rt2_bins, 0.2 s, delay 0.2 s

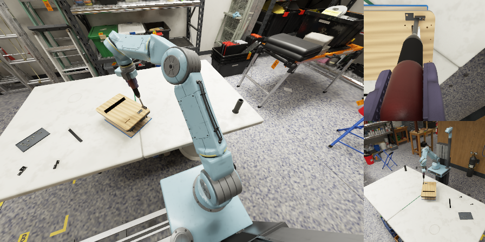R 619 204 282, -2 -8 -100, -63 -77 7, 34. Base. Camera 11 159 673, 59 -21 -78, -34 -94 0

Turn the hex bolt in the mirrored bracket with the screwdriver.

0 128 128 128 128 128 128 167 128 128 128
